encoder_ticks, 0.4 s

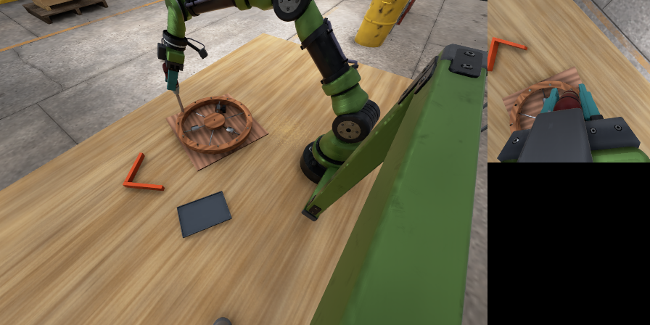R joints 3 45 20 62 -15 69 -69, 585 143 171, 23 34 -91, 85 -53 1, 39. Camera 23 444 534, 34 -44 -83, -79 -61 0
2087,2555,2281,2751,1878,2830,1263,39

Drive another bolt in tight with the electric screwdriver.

2089,2559,2282,2766,1884,2808,1267,29
